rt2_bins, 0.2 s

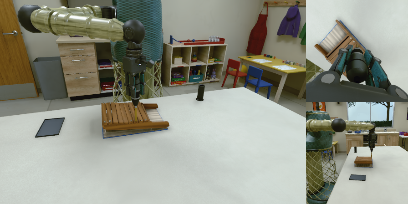R 744 -9 210, 0 0 -100, 66 -75 0, 35. Base. Camera 1463 4 517, -89 8 -45, 8 100 2

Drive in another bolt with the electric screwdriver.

0 128 128 128 128 128 128 197 128 128 128
